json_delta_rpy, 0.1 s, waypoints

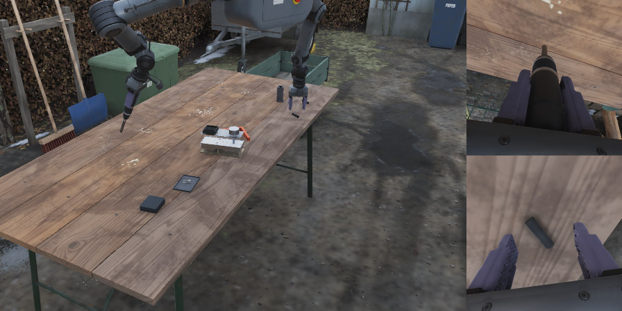R 283 -573 52, 0 0 -100, -60 -80 0, 66. L 407 370 295, 37 21 -91, -50 86 0, 33. Base. Camera -1130 1193 975, 65 -59 -48, -67 -74 0

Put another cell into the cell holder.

{"right": {"position": {"x": -2.6, "y": 2.4, "z": -1.1}, "rotation": {"roll": 0.2, "pitch": 0.5, "yaw": 0.0}}, "left": {"position": {"x": -2.0, "y": 1.9, "z": 0.7}, "rotation": {"roll": 0.0, "pitch": 0.2, "yaw": -0.3}, "grip": 0.00}, "base": {"forward": 6.7, "left": -5.3, "turn_left": 0.7}}
